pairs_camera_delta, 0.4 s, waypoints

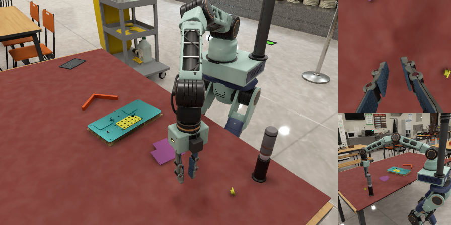R 51 186 778, 0 83 56, 88 -27 39, 28. Base. Camera 671, -1 -83 -56

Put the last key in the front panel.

position x=+58 y=+3 z=-3 rotation rx=-0.3 ry=-20.0 rz=-13.9 grip=+1
